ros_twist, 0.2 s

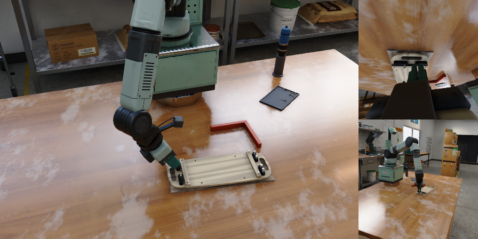R 427 -142 811, -11 50 -86, -98 -21 1, 6. Camera 1178 -361 1541, -77 24 -59, 30 95 0

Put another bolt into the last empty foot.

twist: {linear: {x: 0.002, y: 0.002, z: -0.011}, angular: {x: 0.00, y: 0.00, z: 0.00}}
gripper: {position: 0.004}
